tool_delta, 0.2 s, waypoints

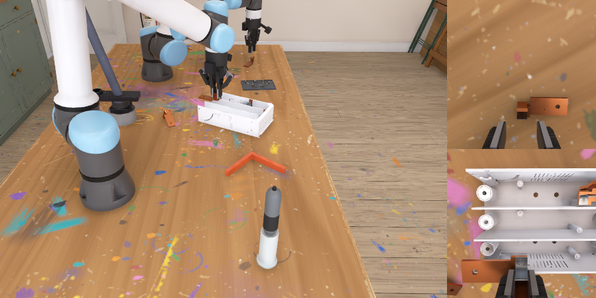R -24 546 1166, -1 100 -1, 88 0 -47, 12. L 146 598 1787, 0 100 0, -49 0 -87, 32. Camera 1437, 0 56 83, 100 0 0

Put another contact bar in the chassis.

R505500512500501499488 L500499499
